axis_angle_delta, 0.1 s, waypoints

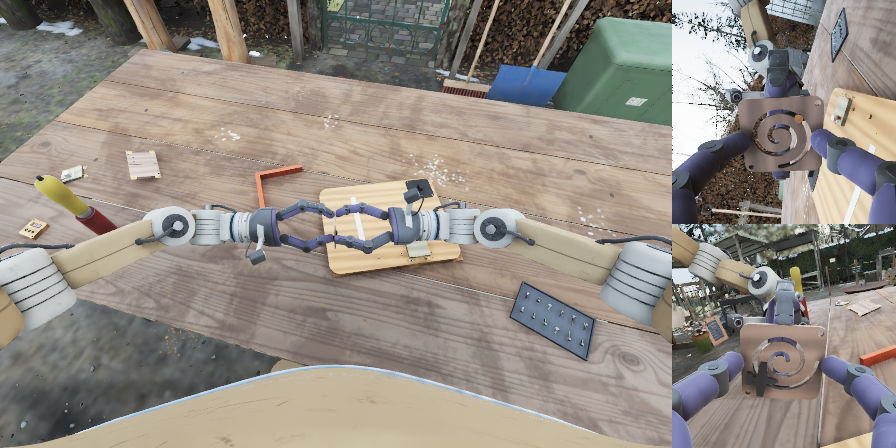R 389 -12 141, 0 100 1, 97 0 -26, 58, tips 0 -38 146, 0 36 147. L 386 16 138, 0 -100 0, -27 0 -96, 45, tips 0 28 145, 0 -33 146. Base. Head 0 57. Camera 91 0 609, 54 0 -84, 0 -100 0

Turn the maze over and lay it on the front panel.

right position: 0.0 0.0 0.0; rotation: -0.82 0.54 -0.18 0.7; gripper: 3.0; thumb: 0.0 1.2 -0.1; index: 0.0 -1.5 -0.3
left position: 0.0 0.0 0.0; rotation: 0.50 -0.83 0.25 0.8; gripper: 3.0; thumb: 0.0 -2.6 -1.0; index: 0.0 4.2 -1.7
base: 0.0 0.0 0.0
head: -0.6 -0.1
